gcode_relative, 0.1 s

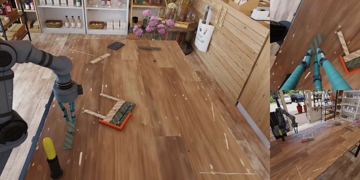R 387 239 70, 0 0 -100, 24 97 0, 21. Base. Camera 593 -502 802, 11 79 -60, 99 -9 6

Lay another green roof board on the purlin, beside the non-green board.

M100 (base) 0.0 -13.5 -0.1
